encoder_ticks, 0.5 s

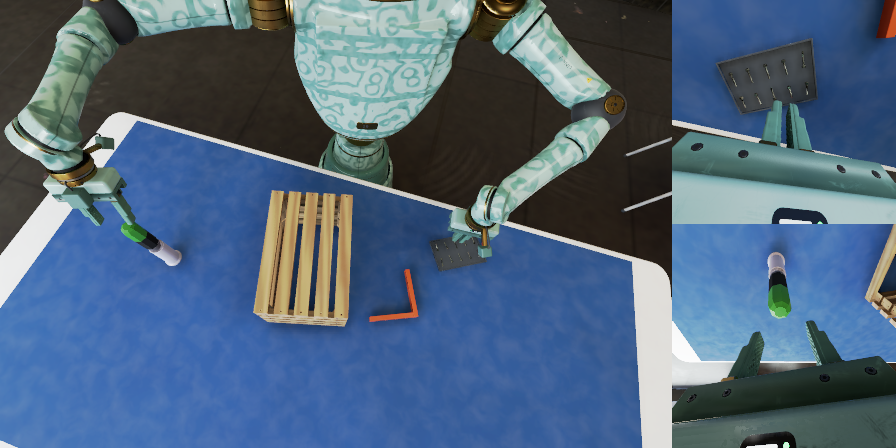R joints 101 77 -95 81 117 -87 25, 503 -547 286, 29 2 -96, -7 100 0, 56. L joints 73 53 -94 103 -134 85 17, 431 269 81, -1 0 -100, -21 -98 0, 8. Torso joints 356. Base. Camera 766 -79 910, -40 0 -92, -4 100 2
3201,2928,972,2967,3379,1053,2332,56,2878,2647,974,3220,524,3015,2244,8,356,0,0,2048

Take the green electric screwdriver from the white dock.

3201,2928,972,2967,3379,1053,2333,56,2822,2630,1013,3211,481,3022,2485,9,356,0,0,2048
